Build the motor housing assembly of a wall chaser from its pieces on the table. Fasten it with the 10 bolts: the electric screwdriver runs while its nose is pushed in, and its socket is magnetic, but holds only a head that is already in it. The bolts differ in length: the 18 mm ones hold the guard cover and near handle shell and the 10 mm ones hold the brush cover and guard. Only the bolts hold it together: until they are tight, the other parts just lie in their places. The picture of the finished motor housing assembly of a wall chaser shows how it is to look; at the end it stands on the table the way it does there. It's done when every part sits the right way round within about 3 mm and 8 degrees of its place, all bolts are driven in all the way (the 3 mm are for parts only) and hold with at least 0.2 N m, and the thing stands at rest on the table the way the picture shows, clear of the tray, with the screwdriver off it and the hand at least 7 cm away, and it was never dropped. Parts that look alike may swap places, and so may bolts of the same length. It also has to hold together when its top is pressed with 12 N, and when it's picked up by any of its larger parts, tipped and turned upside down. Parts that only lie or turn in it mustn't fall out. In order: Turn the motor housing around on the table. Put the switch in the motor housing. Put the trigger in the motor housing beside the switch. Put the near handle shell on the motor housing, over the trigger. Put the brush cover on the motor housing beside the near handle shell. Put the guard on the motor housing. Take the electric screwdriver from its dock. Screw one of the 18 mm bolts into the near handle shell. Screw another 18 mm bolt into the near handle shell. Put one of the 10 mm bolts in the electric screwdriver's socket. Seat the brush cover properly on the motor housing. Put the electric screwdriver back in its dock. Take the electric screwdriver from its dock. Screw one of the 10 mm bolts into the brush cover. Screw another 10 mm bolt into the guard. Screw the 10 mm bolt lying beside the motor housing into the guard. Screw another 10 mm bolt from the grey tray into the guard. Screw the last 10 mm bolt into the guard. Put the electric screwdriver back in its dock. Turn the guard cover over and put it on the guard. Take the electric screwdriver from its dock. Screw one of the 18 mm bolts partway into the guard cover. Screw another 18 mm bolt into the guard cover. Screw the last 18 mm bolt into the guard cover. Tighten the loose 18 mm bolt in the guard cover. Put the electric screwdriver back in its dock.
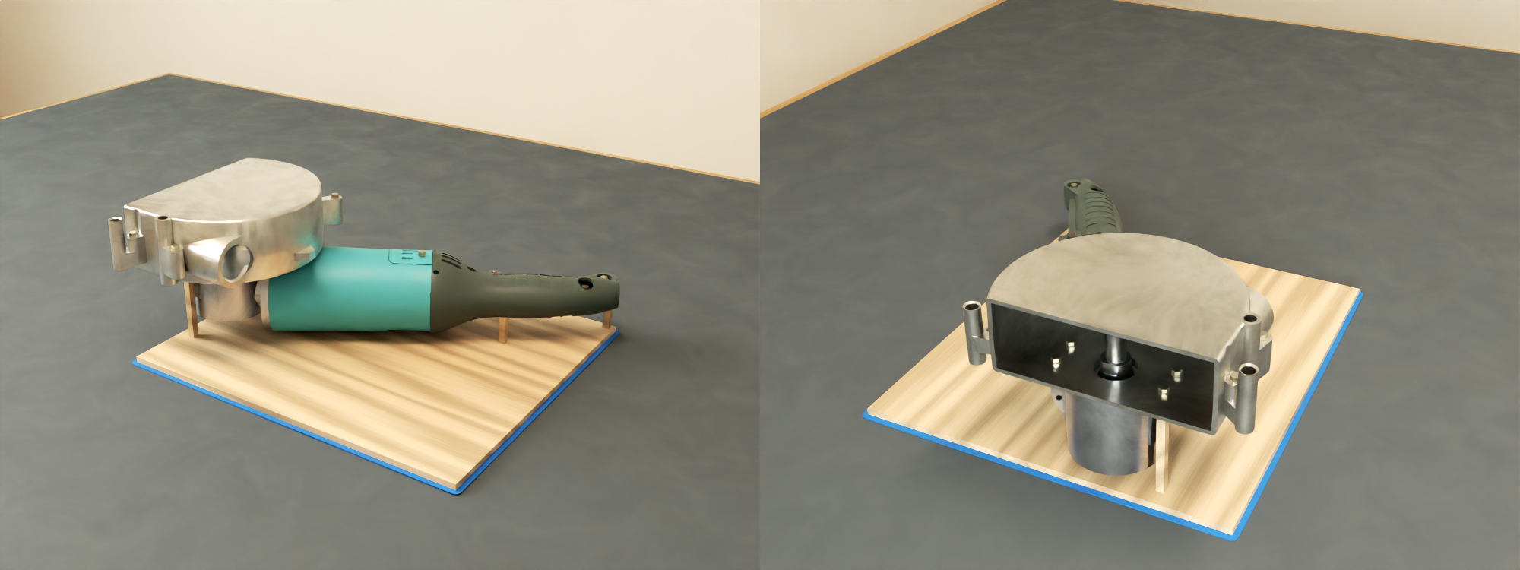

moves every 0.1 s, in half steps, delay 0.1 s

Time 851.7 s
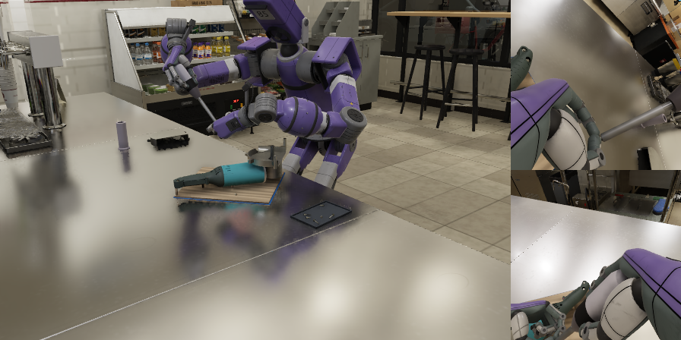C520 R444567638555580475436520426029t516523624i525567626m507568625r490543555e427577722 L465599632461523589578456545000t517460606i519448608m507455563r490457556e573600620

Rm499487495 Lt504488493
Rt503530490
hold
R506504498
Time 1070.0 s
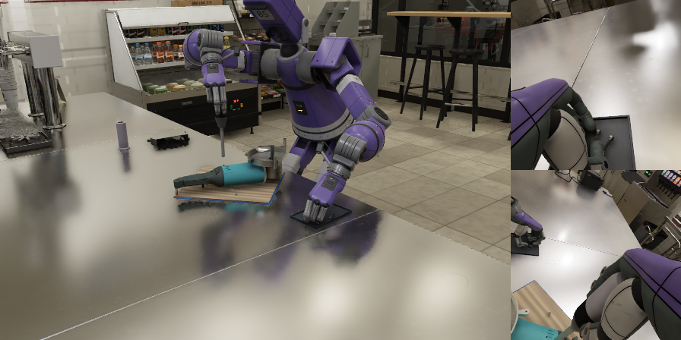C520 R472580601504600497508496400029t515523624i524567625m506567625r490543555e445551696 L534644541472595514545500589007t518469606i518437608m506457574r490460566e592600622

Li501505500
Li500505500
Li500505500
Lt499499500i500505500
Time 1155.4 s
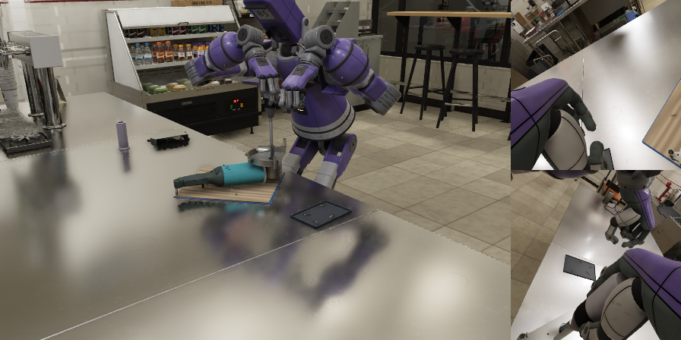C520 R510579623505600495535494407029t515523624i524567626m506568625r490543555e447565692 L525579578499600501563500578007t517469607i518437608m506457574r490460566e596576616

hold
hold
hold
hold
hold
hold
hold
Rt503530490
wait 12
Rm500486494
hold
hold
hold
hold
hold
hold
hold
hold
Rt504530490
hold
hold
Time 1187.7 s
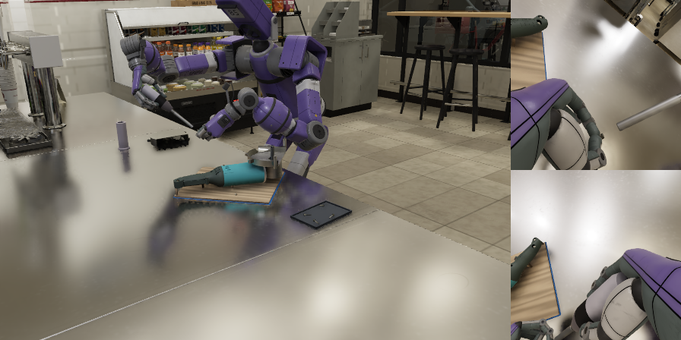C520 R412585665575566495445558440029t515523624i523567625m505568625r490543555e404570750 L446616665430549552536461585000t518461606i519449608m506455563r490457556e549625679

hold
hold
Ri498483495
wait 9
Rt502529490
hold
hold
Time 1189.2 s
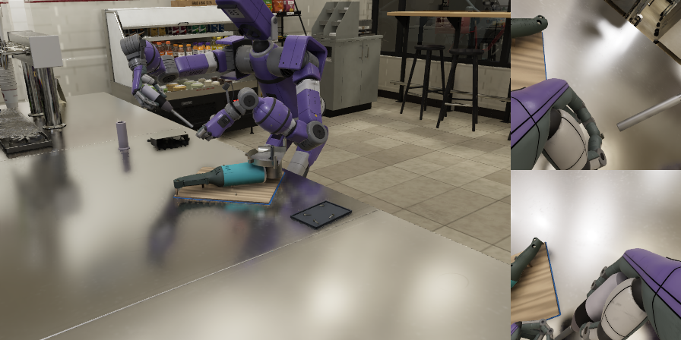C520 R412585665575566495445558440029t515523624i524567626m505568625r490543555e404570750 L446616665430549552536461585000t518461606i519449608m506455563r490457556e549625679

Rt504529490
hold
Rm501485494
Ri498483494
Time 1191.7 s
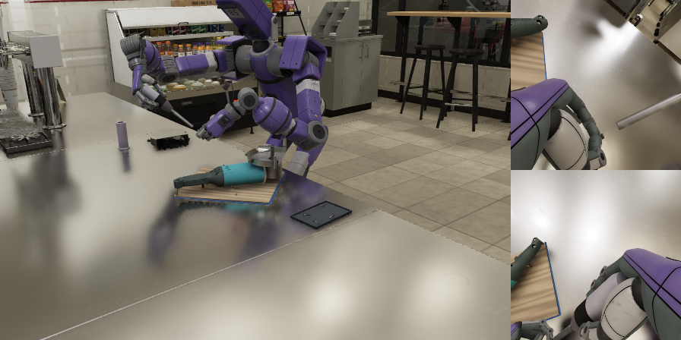C520 R412585665575566495445558440029t516524624i524568625m506568625r490543555e404570750 L446616665430549552536461585000t518461606i519449608m506455563r490457556e549625679

hold
hold
Rt503529490
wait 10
Rt502529491
hold
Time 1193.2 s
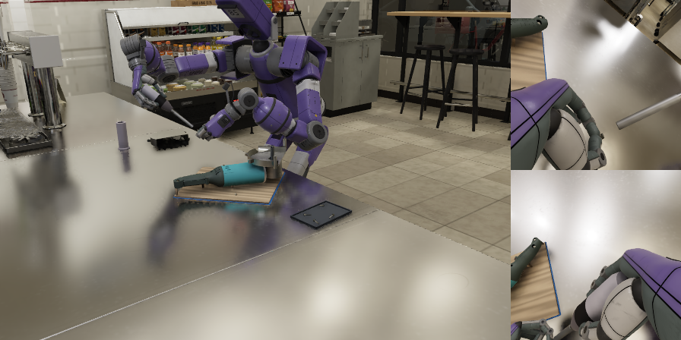C520 R412585665575566495445558440029t516524624i524568625m506568625r490543555e404570750 L446616665430549552536461585000t518461606i519449608m506455563r490457556e549625679

hold
hold
Rt504529490
hold
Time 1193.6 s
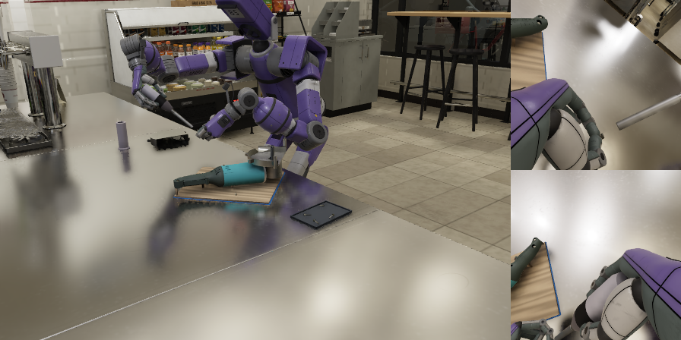C520 R412585665575566495445558440029t515523624i524567625m506568625r490543555e404570750 L446616665430549552536461585000t518461606i519449608m506455563r490457556e549625679

hold
hold
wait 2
R503498501
R508500504e496498506 Lt501487492
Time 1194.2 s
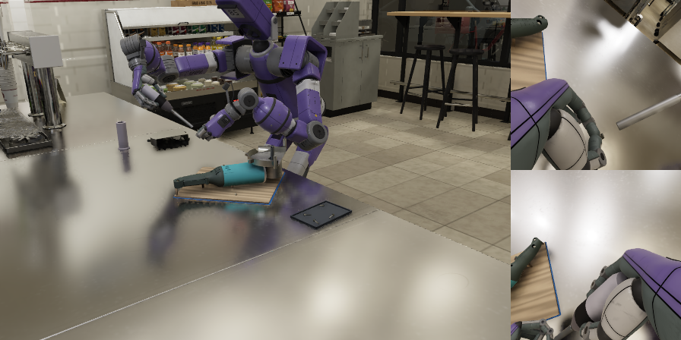C520 R412585665575566495445558440029t515524624i524567625m506568625r490543555e404570750 L446616665430549552536461585000t518461606i519449608m506455563r490457556e549625679

R512504504
R511504502
R511504500
R508502499
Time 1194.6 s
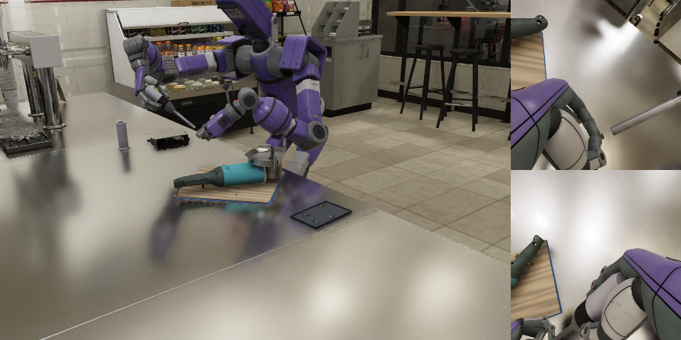C520 R415586665575566495444558440029t515524624i524567625m506568625r490543555e404571751 L446616665430549552536461585000t518461606i519449608m506455563r490457556e549625679

R506502500t504529490 L502498499
hold
R503500501
hold
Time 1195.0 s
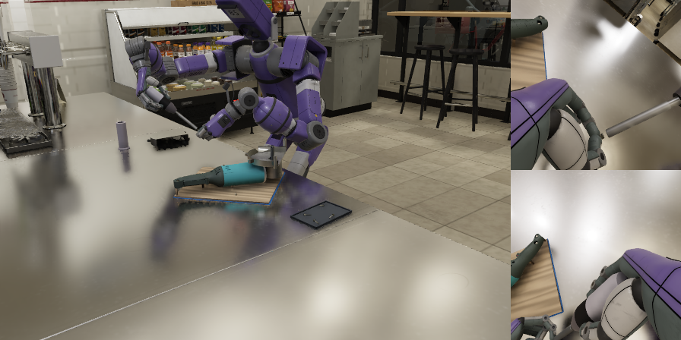C520 R416587665575566495445558440029t515524624i524567625m506568625r490543555e404571751 L446616665430549552536461585000t518461606i519449608m506455563r490457556e549625679

hold
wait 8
Rt505529490
hold
Li502511493
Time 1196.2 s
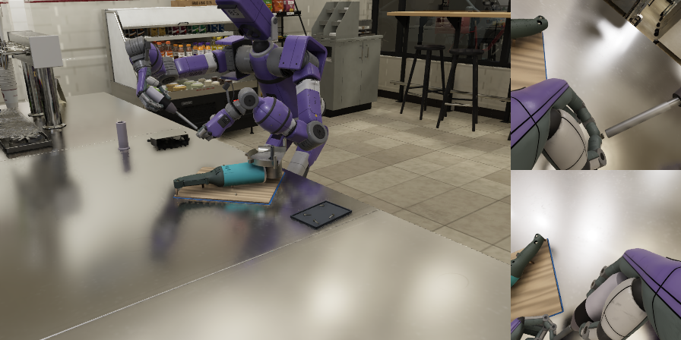C520 R416587665575566495445558440029t516524624i524568625m506568625r490543555e404571751 L446616665430549552536461585000t518461606i519449608m506455563r490457556e549625679

Rt503529490
hold
Li502511492
hold
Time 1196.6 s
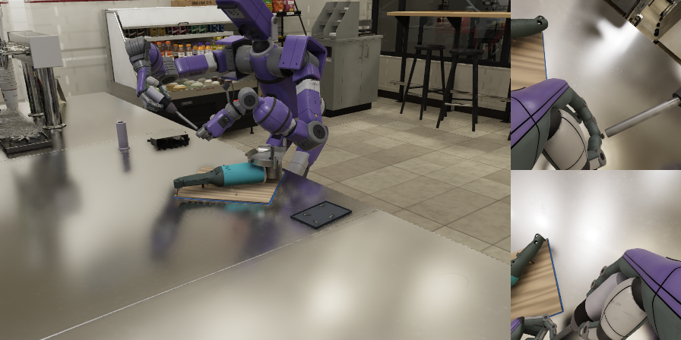C520 R416587665575566495445558440029t516524624i524567625m506568625r490543555e404571751 L446616665430549552536461585000t517461606i520449608m506455563r490457556e549625679

hold
hold
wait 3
Rt502529491
hold
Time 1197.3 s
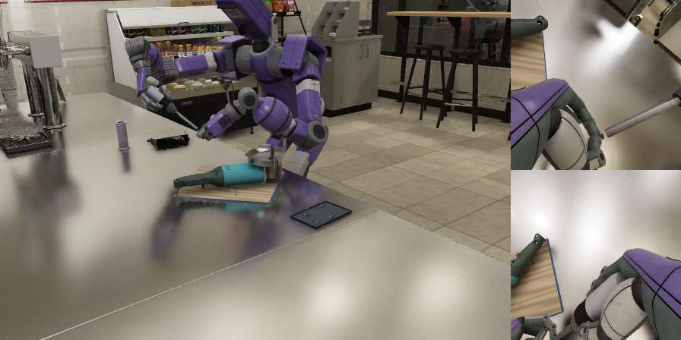C520 R416587665575566495445558440029t516524624i524567625m506568625r490543555e404571751 L446616665430549552536461585000t517461606i519449608m506455563r490457556e549625679

hold
hold
Rt504529490
hold
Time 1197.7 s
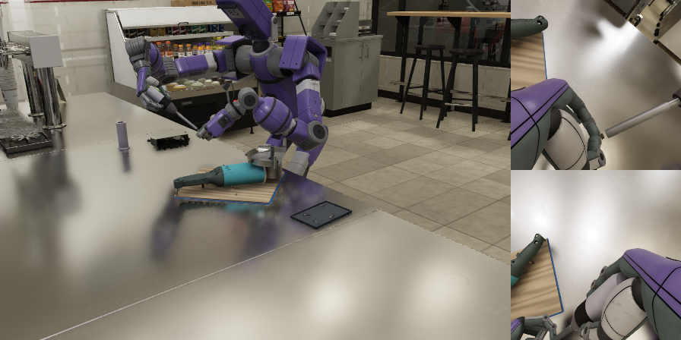C520 R416587665575566495445558440029t515523624i524567625m506568625r490543555e404571751 L446616665430549552536461585000t517461606i519449608m506455563r490457556e549625679

Lt502487492
hold
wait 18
Lt503487492
hold
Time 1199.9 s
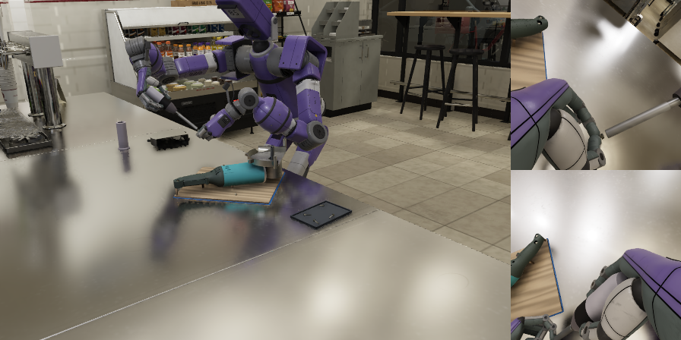C520 R416587665575566495445558440029t515524624i524567625m506568625r490543555e404571751 L446616665430549552536461585000t517461606i519449608m506455563r490457556e549625679

hold
hold
Li502511493
hold
hold
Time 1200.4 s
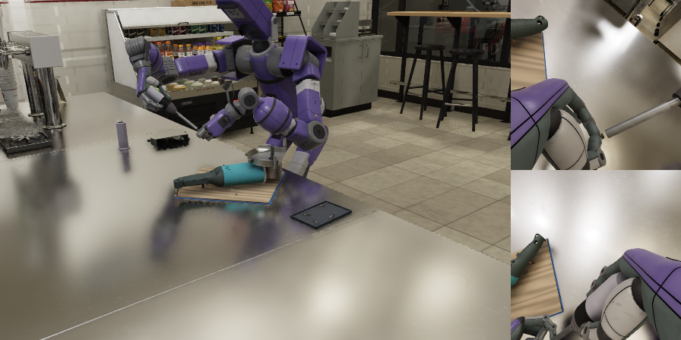C520 R416587665575566495445558440029t515524624i524567625m506568625r490543555e404571751 L446616665430549552536461585000t517461606i519449608m506455563r490457556e549625679

Lt502487491
hold
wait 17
Lt503487491
hold
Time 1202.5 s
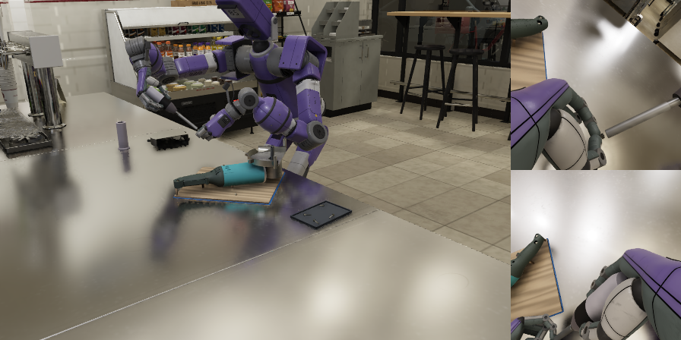C520 R416587665575566495445558440029t515524624i524567625m506568625r490543555e404571751 L446616665430549552536461585000t518461606i520449608m506455563r490457556e549625679

hold
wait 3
R500500500
hold
R503502501
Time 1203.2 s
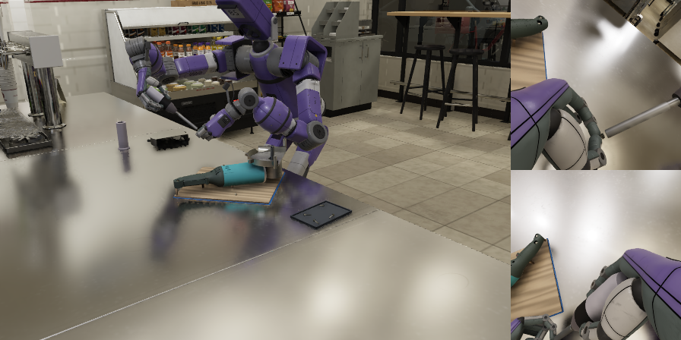C520 R416587665575566495445558440029t515524624i524567625m506568625r490543555e404571751 L446616665430549552536461585000t518461606i520449608m506455563r490457556e549625679

hold
R503500501
R503500501
R504502501
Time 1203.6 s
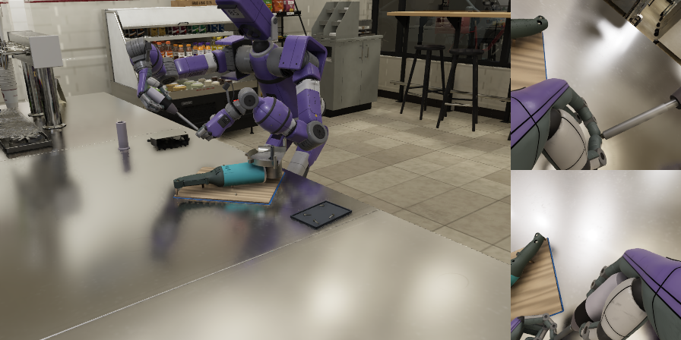C520 R417587665575566495445558440029t515524624i524567625m506568625r490543555e404572751 L446616665430549552536461585000t518461606i520449608m506455563r490457556e549625679

R504504501
R506504500
R508506499 L498498501500500500500
R509508497
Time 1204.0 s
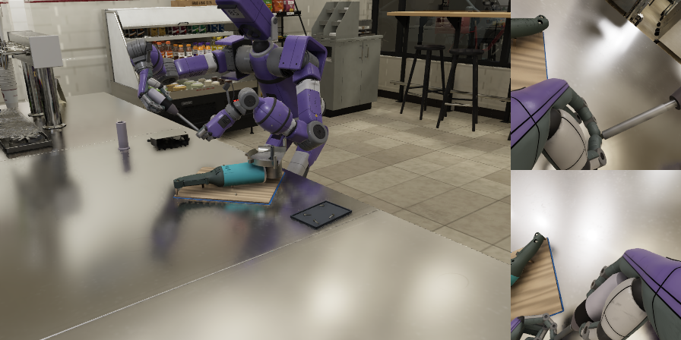C520 R418588665575566494444558440029t515524624i524567625m506568625r490543555e404573752 L446616665430550552535461585000t518461606i520449608m506455563r490457556e550625679

R509508497m500486495
R508506499
R511508500
hold
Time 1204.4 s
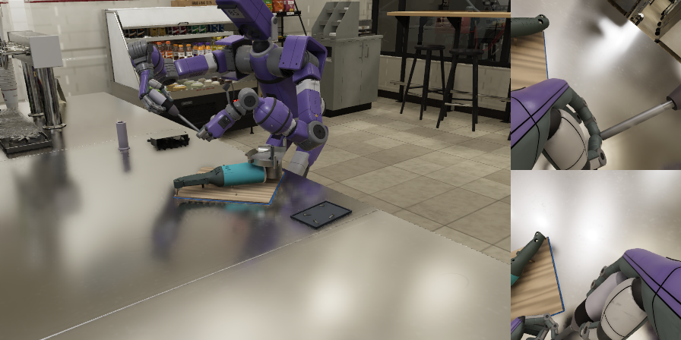C520 R418589665575566494444558440029t516524624i524567625m507568625r490543555e404573752 L447616665430550552535461585000t518461606i520449608m506455563r490457556e550625679

R508506499502500499500
R508506497
hold
hold
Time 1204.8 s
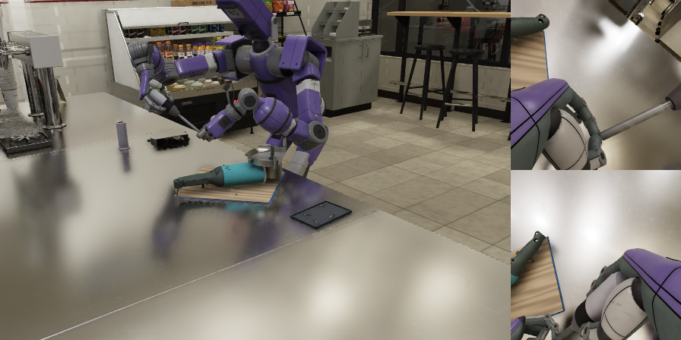C520 R419589665575566494444558441029t515523624i524567625m507568625r490543555e404573751 L447617665430550552535461585000t518461606i520449608m506455563r490457556e550625679

hold
hold
R506502500
R503500501
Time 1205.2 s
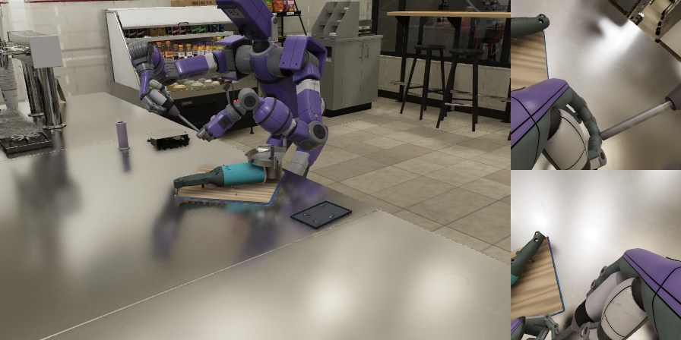C520 R418589665575566494444558441029t515523624i524567625m507568625r490543555e404573751 L447617665430550552535461585000t518461606i520449608m506455563r490457556e550625679

R503498501
R501498502
Rt505529490
hold
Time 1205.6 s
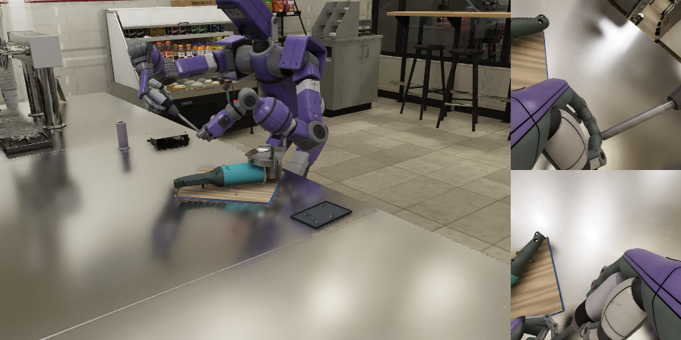C520 R418589665575566494444558441029t515523624i524567625m507568625r490543555e404573751 L446616665430550552535461585000t518461606i520449608m506455563r490457556e550625679

hold
hold
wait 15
Lt502490493i501509494
Lt501496498i500504498
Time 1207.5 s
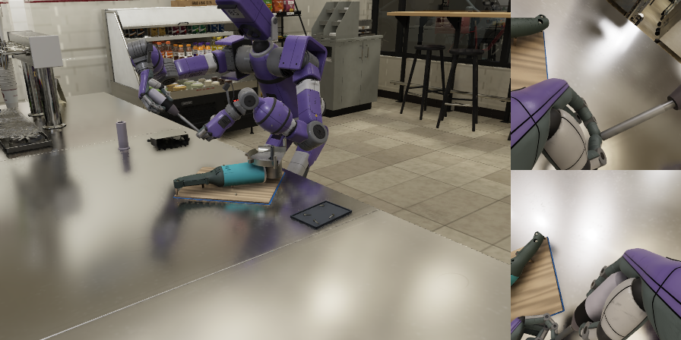C520 R418589665575566494444558441029t516523624i524567625m507568625r490543555e404573751 L446616665430550552535461585000t518461606i520449608m506455563r490457556e550625679

Lt500501500i500499500
hold
Rt503529490 Lt500502500i500498500
Lt500503500i500497501
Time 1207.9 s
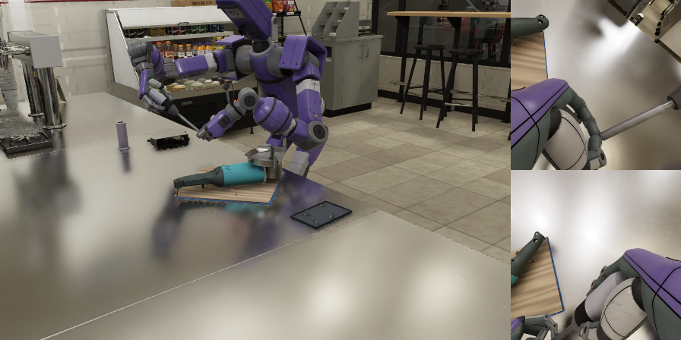C520 R418589665575566494444558441029t516523624i524567625m507568625r490543555e404573751 L446616665430550552535461585000t518461606i520448608m506455563r490457556e550625679

Lt500506500i499493501m500500501r500500501
Lt500508501i498488500m500501505r500502505
Lt500505500i498488499m500501506r500501505
Ri497483495m499486495 Lt500501500i499495499m500500506r500501506
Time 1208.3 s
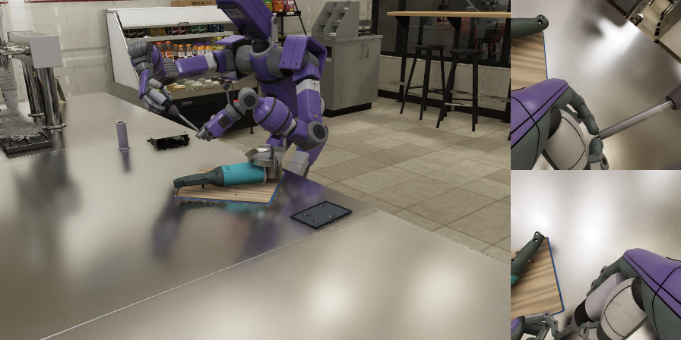C520 R418589665575566495444558441029t516523624i524567625m507568625r490543555e404573751 L446616665430549552535461585004t518467606i519441609m506456564r490458558e549625679

Li500500499m500500506r500501505
Li500502500m500500505r500501504
L500500500i500502500
Lr500500501
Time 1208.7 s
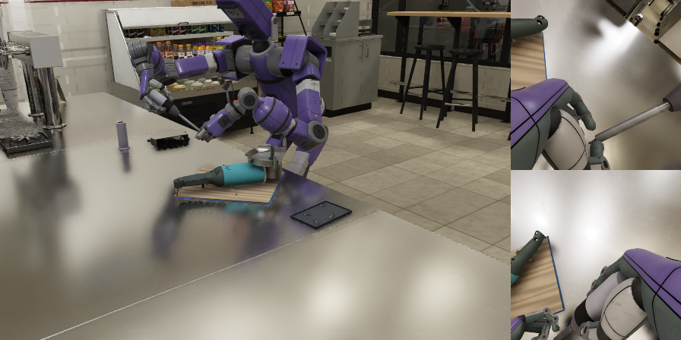C520 R418589665575566495444558441029t516524624i524568626m506568625r490543555e404573751 L446616665430550552535461585007t518469606i518436608m506456572r490460565e549625679

Rt503528491 Lm500500501
hold
hold
Rt502528491
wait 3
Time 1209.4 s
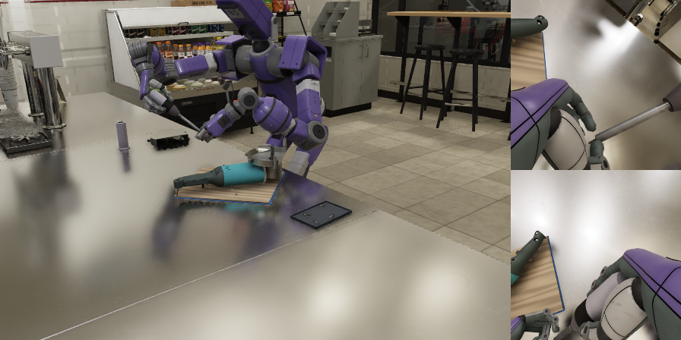C520 R418589665575566495444558441029t515524624i524568626m506568625r490543555e404573751 L446616665430550552535461585007t518468606i518437608m506456574r490460566e549625679

hold
hold
hold
hold
hold
hold
Rm500485494
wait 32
Rt504528491
hold
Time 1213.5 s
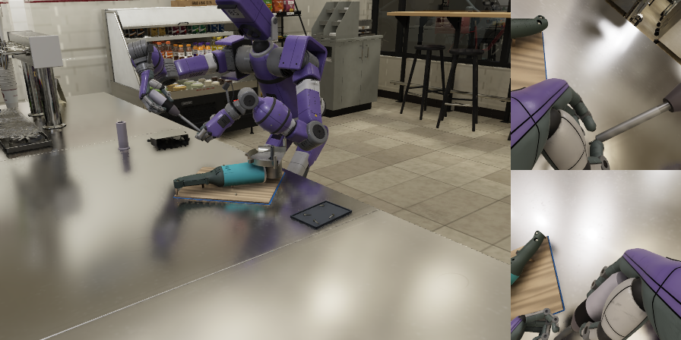C520 R418589665575566495444558441029t515524624i524568626m506568625r490543555e404573751 L446616665430550552535461585007t518468606i518437608m506456574r490460566e549625679

hold
Rt503528491
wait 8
L504498499
R497496499 L519492489e520490491
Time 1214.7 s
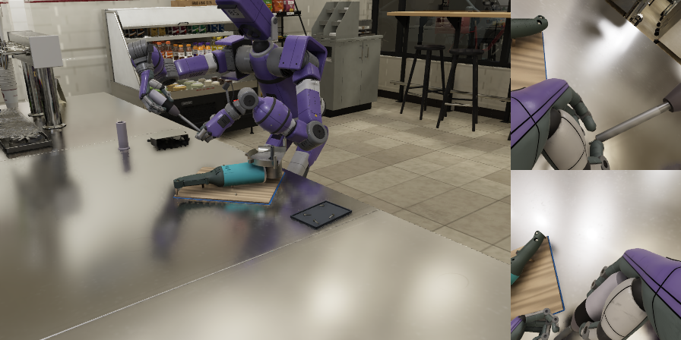C520 R418589665575566495444558441029t516524624i524568626m506568625r490543555e404573751 L446616665430550552535461585007t518468606i518437608m506456574r490460566e549625679

R496494499 L537480478497502499500
R494492500 L551460471488508491500
R494492502 L556444467477516483500
R492490501 L557438464466524476500
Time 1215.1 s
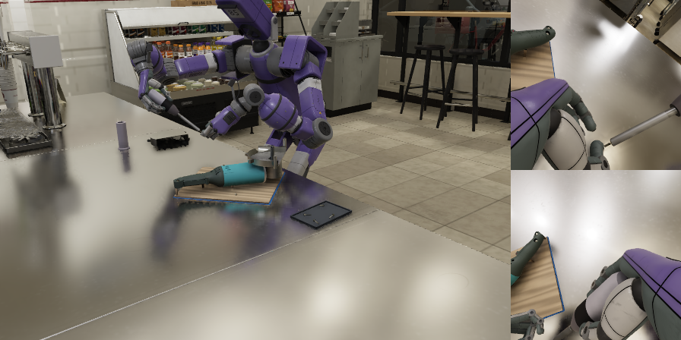C520 R418588665575566495444558441029t516524624i524568626m506568625r490543555e404572751 L453611661433553551537464586007t518468606i518437608m506456574r490460566e555621674

R490490502 L558436462457532471500
R488486502t502528491 L557440464455534470500
R488482502 L559440468452534469500
R490478502 L555440469454532468500
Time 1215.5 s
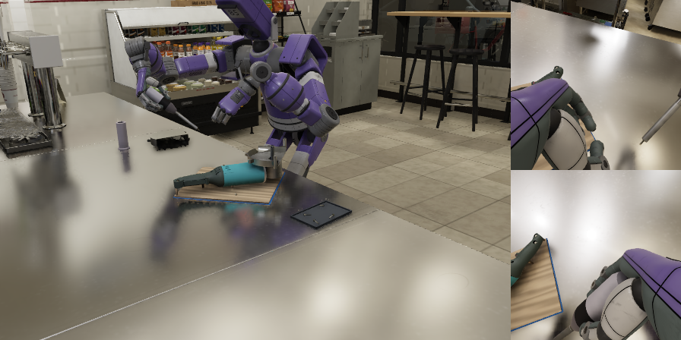C520 R415586665575566495444558441029t515524624i524568626m506568625r490543555e404570751 L468597652460582541551483584007t518468606i518437608m506456574r490460566e559601660

R494476500t503528491 L550440469455532470500
R496474499 L550440469455532470500e518418472
R500478500 L548446474457530471500e530414478
R503482501t504528491 L539454479464524477500e527430488
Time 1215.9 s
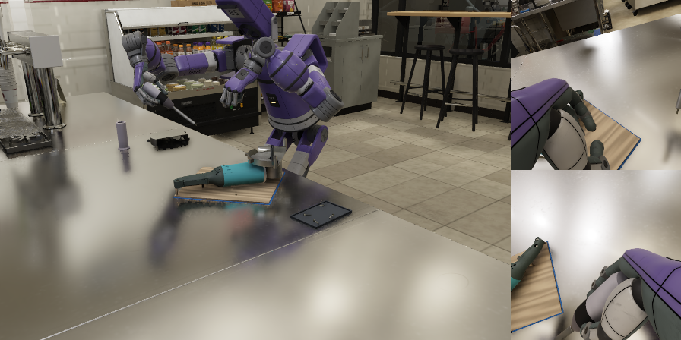C520 R414582665575566495444558441029t515524624i524568626m506568625r490543555e404568750 L479587645485597519566496575007t518468606i518437608m506456574r490460566e560588655

R500486500 L529464485474518482500
L514482493488510490500
L505494496
hold
